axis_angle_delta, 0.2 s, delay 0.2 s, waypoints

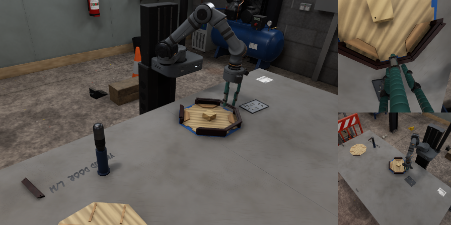R 488 18 47, 0 0 -100, -86 -51 0, 44. Base. Camera 1186 -1046 715, -63 57 -52, 65 76 4

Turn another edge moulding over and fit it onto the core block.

position: 0.0 -0.4 1.8; rotation: -0.06 -0.05 -1.00 0.5; gripper: 4.9
base: 0.0 0.1 0.0
